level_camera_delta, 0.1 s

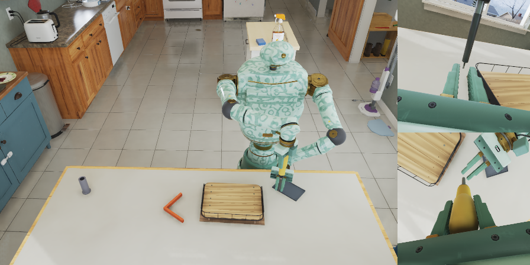R 349 1008 1078, 0 100 0, 75 0 66, 34. L 353 1191 1096, -33 6 -94, -94 0 33, 15. Base. Camera 1305, -2 60 80, 100 4 0

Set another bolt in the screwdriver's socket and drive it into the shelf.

R484489501500500500466 L508508520518498508500 B500500500
